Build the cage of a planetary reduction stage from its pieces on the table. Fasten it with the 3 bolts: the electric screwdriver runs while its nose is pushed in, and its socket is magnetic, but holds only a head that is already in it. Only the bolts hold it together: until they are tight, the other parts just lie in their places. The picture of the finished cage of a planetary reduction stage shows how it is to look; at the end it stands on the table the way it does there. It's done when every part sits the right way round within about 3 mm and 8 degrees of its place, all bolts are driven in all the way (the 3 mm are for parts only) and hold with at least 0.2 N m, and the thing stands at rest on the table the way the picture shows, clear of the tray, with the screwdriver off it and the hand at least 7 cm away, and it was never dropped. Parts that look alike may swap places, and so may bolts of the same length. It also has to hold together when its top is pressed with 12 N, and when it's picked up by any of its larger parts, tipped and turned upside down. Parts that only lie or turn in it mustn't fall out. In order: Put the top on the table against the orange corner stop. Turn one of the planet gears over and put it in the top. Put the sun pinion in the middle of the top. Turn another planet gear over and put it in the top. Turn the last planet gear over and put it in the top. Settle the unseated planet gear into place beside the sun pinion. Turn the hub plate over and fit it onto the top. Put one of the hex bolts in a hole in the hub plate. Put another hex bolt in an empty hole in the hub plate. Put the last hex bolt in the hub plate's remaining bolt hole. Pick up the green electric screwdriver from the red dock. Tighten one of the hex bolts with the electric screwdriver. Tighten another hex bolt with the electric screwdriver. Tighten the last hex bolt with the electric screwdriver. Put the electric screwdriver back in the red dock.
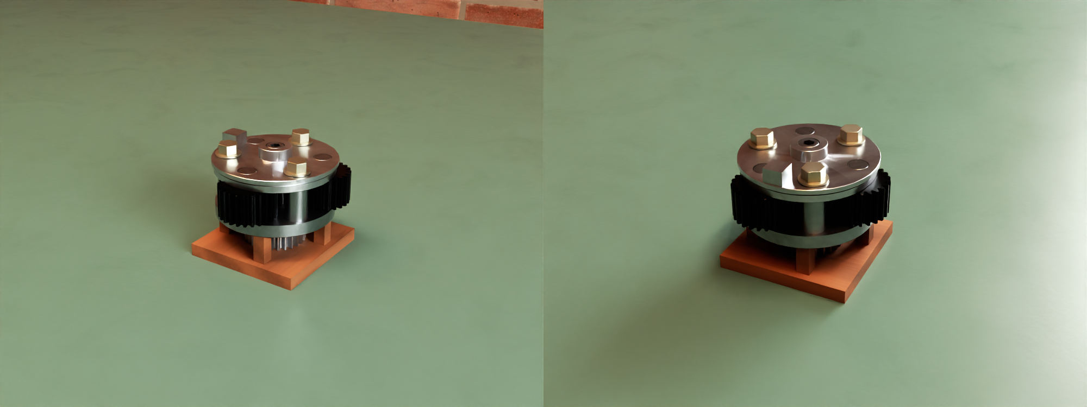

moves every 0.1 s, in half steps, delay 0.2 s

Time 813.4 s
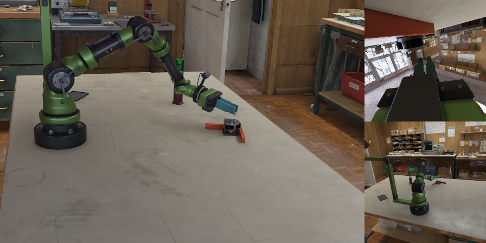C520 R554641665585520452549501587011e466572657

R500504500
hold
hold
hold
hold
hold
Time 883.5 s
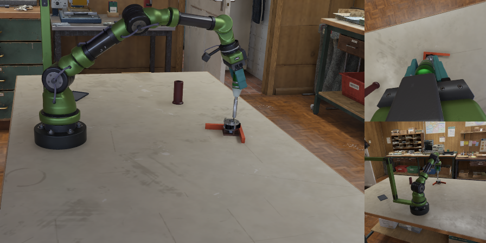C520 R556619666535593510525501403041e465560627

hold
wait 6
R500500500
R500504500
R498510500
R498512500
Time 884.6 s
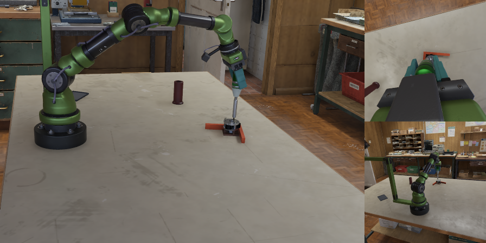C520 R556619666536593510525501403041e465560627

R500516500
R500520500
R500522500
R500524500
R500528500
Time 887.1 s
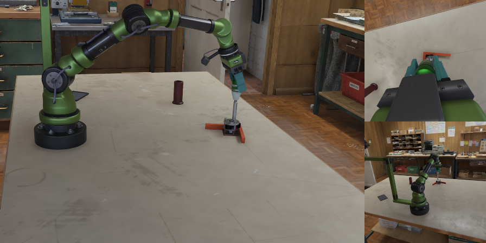C520 R556622666536593510525501403041e465560627

hold
hold
hold
R498534498
hold
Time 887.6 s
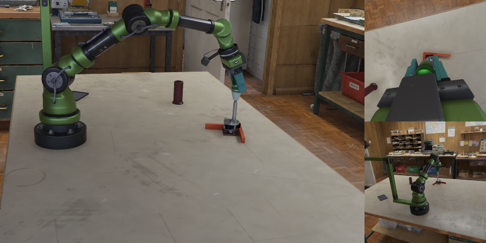C520 R556622666536593510526500404041e465560626

hold
hold
hold
Re485486559
hold
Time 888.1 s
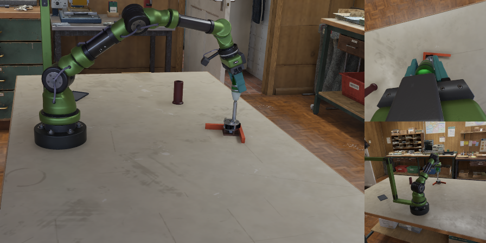C520 R556622666537592510525501403041e465560626

hold
hold
hold
R498530498e508510490
R496526498502500502500e511510476
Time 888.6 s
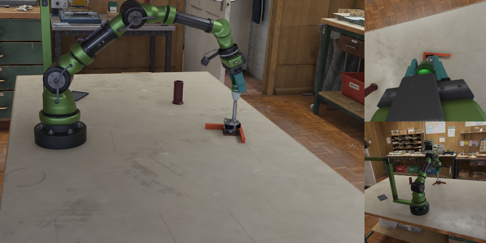C520 R556622666537592510525501403041e462557634

R496518496e512510466
R496508496504500502500e510510464
R498498496504500500500e507508468
R498494496
R500498498502502500500e503504486
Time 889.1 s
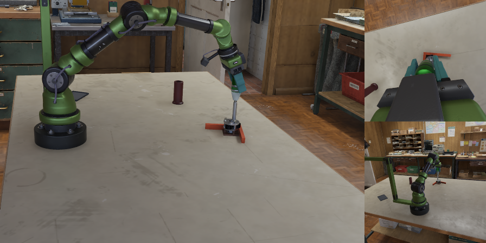C520 R555622666537592512525502403041e463558628

R500498498
R500498500500500500500
hold
hold
hold
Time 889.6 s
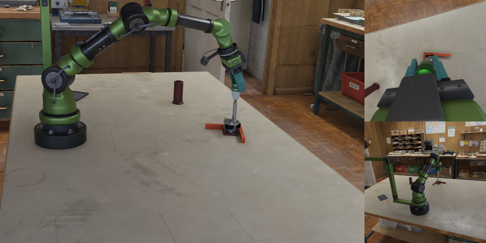C520 R555621665538592513525503403041e464558625

hold
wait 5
R498496500
hold
hold
R500496500
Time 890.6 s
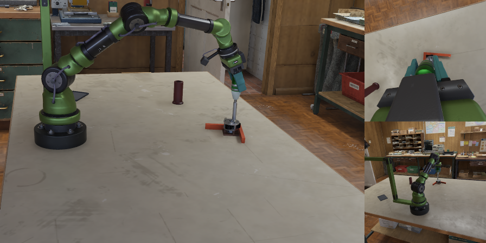C520 R555621665538592513525503403041e464558625

hold
R500494500
hold
R500494500
R500494500
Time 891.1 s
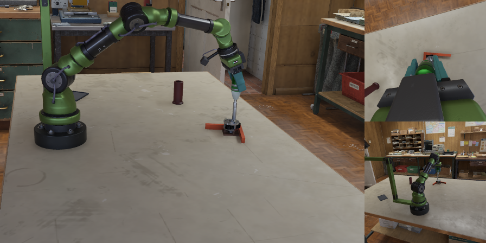C520 R555621665538592513525503403041e464558625

hold
R500494500
R500494500
hold
hold
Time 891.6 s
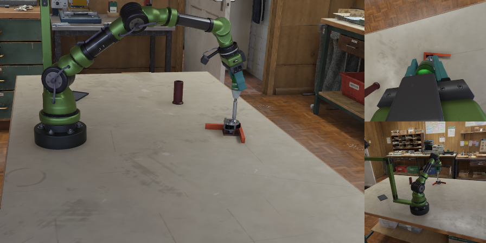C520 R555620665538592513525503403041e464558625

hold
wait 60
R500492500
R500484500
R500480496
R499482486498500502500
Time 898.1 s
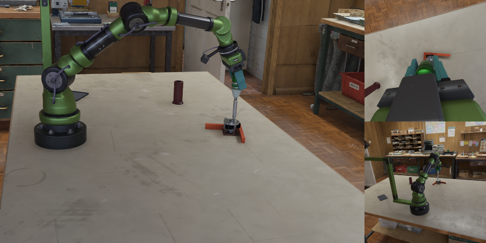C520 R555619665538592513525503403041e464558625

R499488472496500502500
R502494462496500502500
R502500466496500502500
R501504478
R500504490
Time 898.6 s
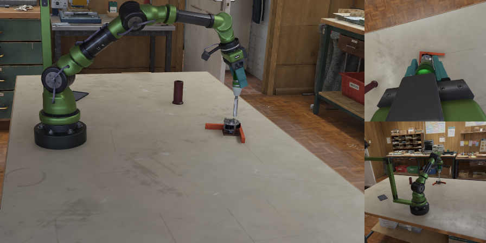C520 R556616659536593511525501403041e463557624

hold
hold
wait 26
R498502500
R498504500
R500504500
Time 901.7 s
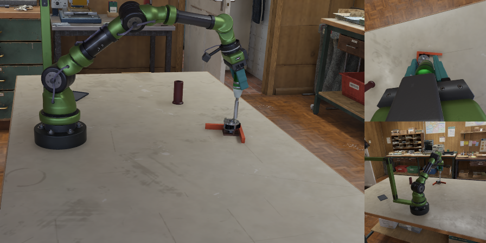C520 R556617657536593510525501403041e463557623

R500504498
R502504500
R502504500
hold
R500500496
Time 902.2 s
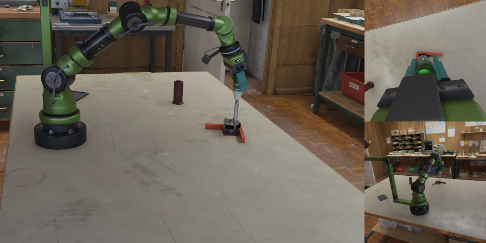C520 R556619657536593510525501403041e463557622

R498500496
R496500498
R494502502
R496502504500500500500
R500502506
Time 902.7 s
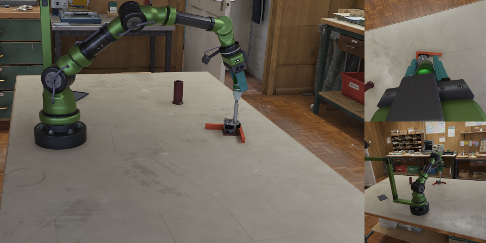C520 R555619656536593510525501403041e463557622

R502502506
R504504502
R504502498
hold
R500502496
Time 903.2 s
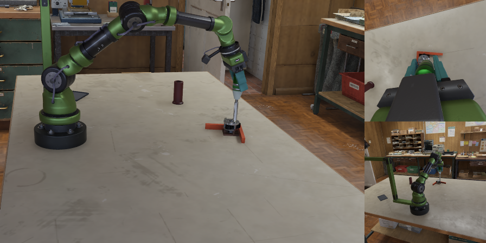C520 R556619657536593510525501403041e463557623

hold
R500502498
hold
R500502500
hold
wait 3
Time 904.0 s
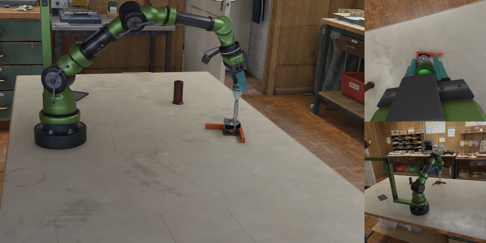C520 R556619657536593510525501403041e463557622

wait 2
R498502500
hold
R498502502
R500502502
R504502502
R506502498
R504500496
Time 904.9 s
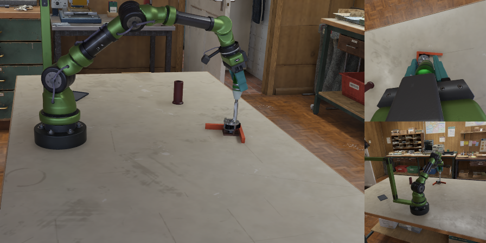C520 R555619657537593510525500403041e463557622

R500500494
R498500496
R496500498
R496500502
R496500504
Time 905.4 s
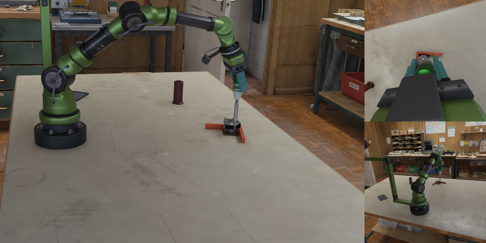C520 R556619657536593511525501403041e463557622

R500498504
R502498504
R504498502
R504498500
R502496496
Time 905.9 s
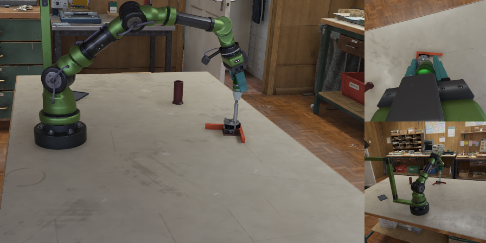C520 R556619657536593510525500403041e463557623

R498496494
R496496496
R496496498
R496498502
R498500504
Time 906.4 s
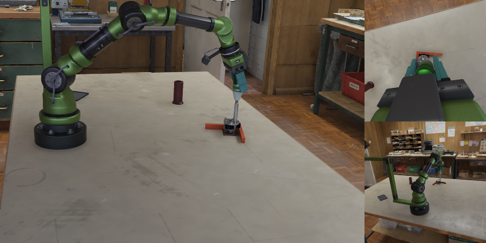C520 R555619657537592511525501403041e462557622

R500500504
R502500502
hold
R500498500
hold
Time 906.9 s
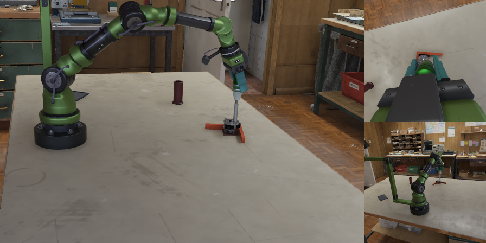C520 R556619657536593510525500403041e463557623

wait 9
R500500500
R500506500
R500512500
R498514500
R500520500
R500522500
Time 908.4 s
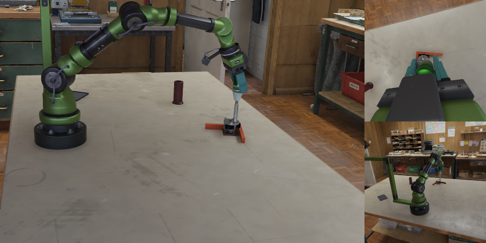C520 R556620657536593510525500403041e463557623

R500524500
R500528500
R500530500
R500532500
R500534500
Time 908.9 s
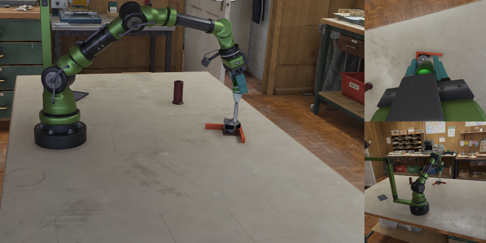C520 R556621657537593510525500403041e463557622

hold
R500534498
hold
R500534500
R500534500
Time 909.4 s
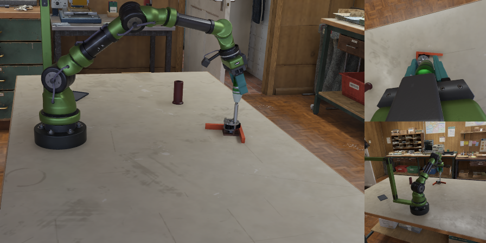C520 R556621657537592510525500403041e463557622

hold
R500534498
hold
R498536500
hold
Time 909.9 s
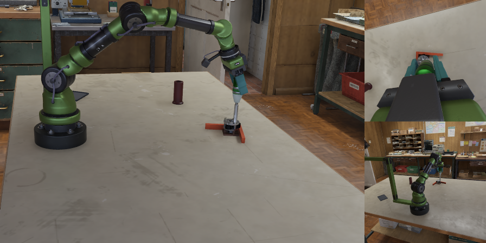C520 R556622657537592510525500403041e463558622

hold
hold
hold
R500534498
hold
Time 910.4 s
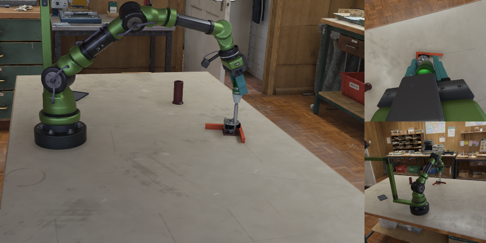C520 R556622657537592510525500403041e463557622

R500534500
R498534500
hold
R498534498
R500534498
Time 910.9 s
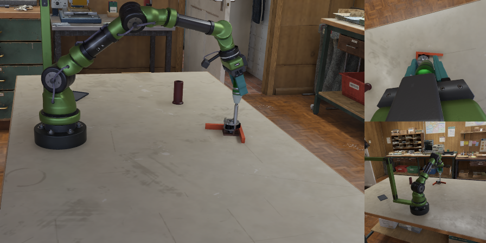C520 R556622657537592510525500403041e463558622

hold
hold
R498534500
hold
hold
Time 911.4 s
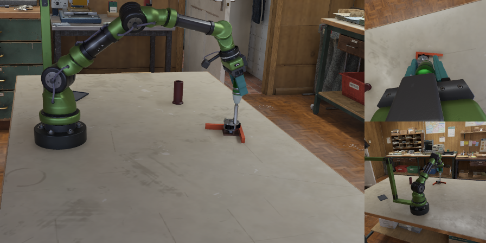C520 R556622657537592510525500403041e463558622

hold
Re489488558
hold
hold
hold
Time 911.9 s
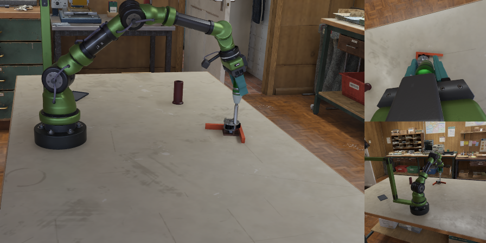C520 R556622657537592510526500403041e461555629

R496530502e508508492
R496524504498500502500e509510484
R496514504498500502500e509510476
R496504504498500500500e509510474
R498494502498500500500e505506476
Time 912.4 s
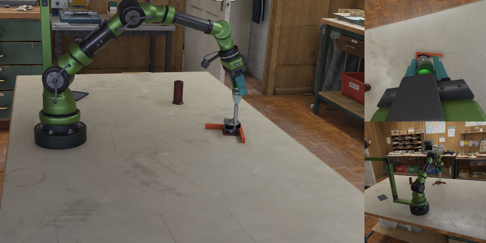C520 R556622657538592509525498403041e461555628

R498496500
R500498500500502500500
R500498500
R500498500500500500500
hold
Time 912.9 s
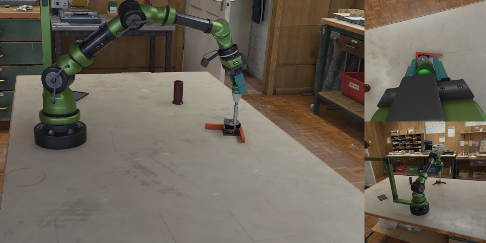C520 R555621658538592507525497403041e462556624

hold
hold
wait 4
R500498498
hold
hold
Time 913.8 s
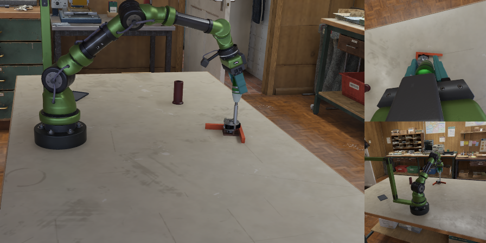C520 R555621658538592507525497403041e462556624

hold
R500496500498500500500
hold
R500494500
hold
hold
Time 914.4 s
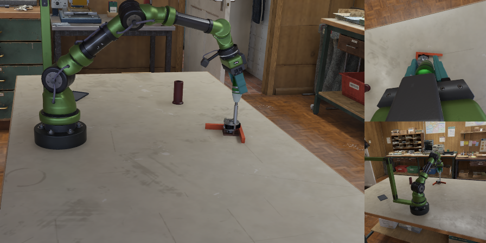C520 R555621658538592507525497403041e462556624

R500494500
hold
R500494500
R500494500
R500494500
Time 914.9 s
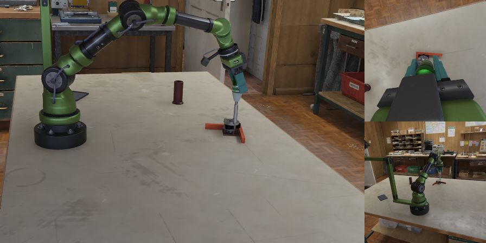C520 R555620658538592507525497403041e462556625

hold
hold
hold
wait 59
R500492500
R498484500
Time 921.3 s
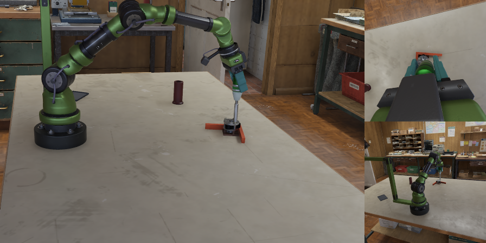C520 R556620658538592507525497403041e462556625

R494478502
R486480505502500500500
R475486511504500502500
R465494516504500504500
R467498515504500502500
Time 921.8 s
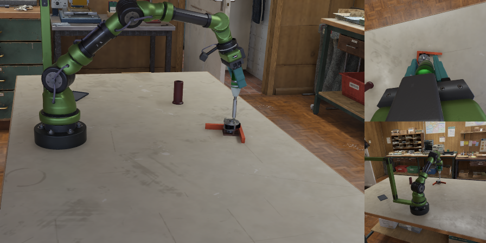C520 R553616658538592508525498403041e460554625

R480504509
R490506504e498500492
R496502502500500502500
hold
hold
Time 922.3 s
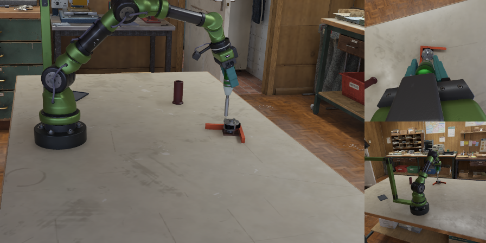C520 R548617661537592510525500403041e457551623

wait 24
R500500500
R502502502500500498500
R502506502
R500506500
R500504498
R500502500
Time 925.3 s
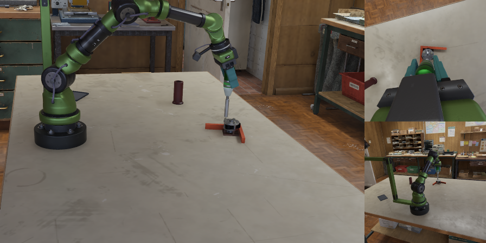C520 R548618661537592510525500403041e457551623

R502502500
R500502498
hold
R496500498
hold
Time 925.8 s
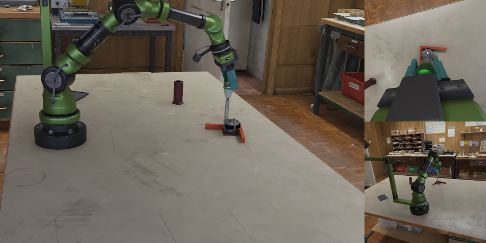C520 R548619661537592510525500403041e458552623

R498500500
R498500502
R500500504
R502498504
R504498500
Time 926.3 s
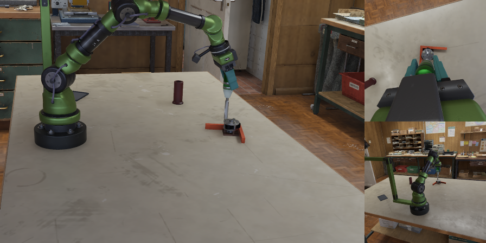C520 R548619661537592510525501403041e457551623

R504498498
R502498496
R500496496
R498498498500500498500
R498498500
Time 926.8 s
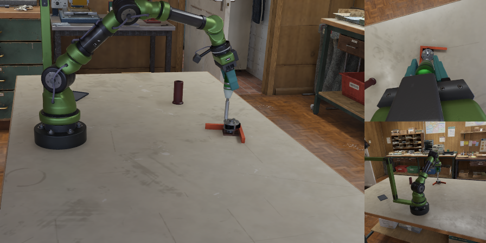C520 R548619661537593510525501403041e458552623

hold
R500498502
hold
hold
hold
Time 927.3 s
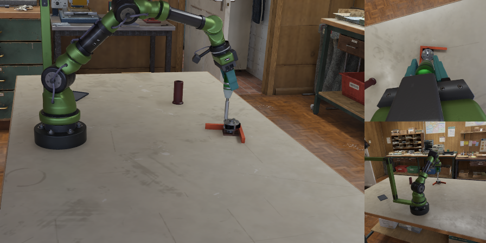C520 R548619661537592510525501403041e457552623

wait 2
R500500500
R500504500
R500510500
R500512500
R500518500
R500520500
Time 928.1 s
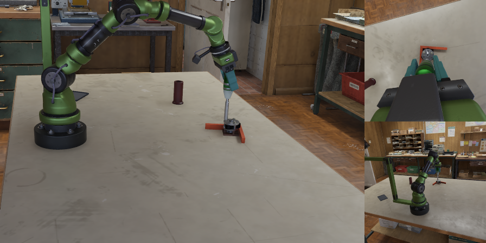C520 R548620661537592510525500403041e458552623

R500522500
R500526500
R500528500
R500530498
R500532498
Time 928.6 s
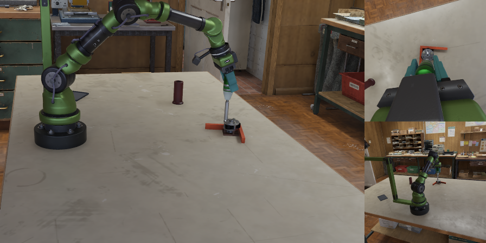C520 R548621661537592510525500403041e458552623

hold
hold
R500532500
hold
R498532498
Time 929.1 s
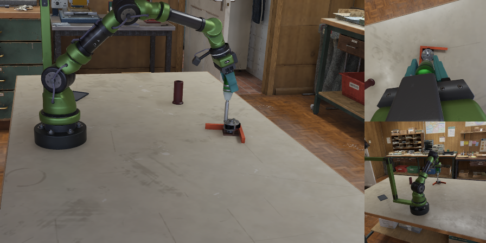C520 R548621661537592510525500403041e458552623

R498532498
hold
R500532498
hold
R500532498
